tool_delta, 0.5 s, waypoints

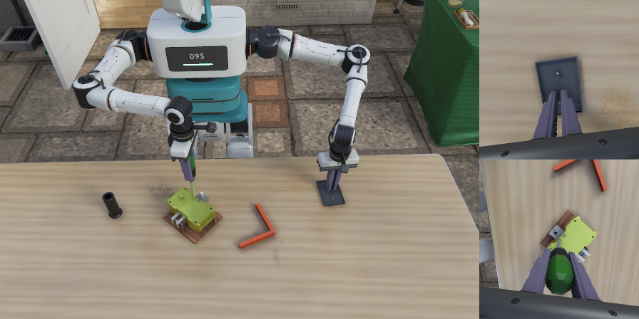R -182 957 805, 0 100 0, -16 0 -99, 32. L 307 1146 888, 0 100 0, -99 0 -13, 8. Base. Camera 1173, -2 75 67, 100 3 0

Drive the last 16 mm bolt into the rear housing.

R500501500500500500468 L500500500500500500501 B500500500
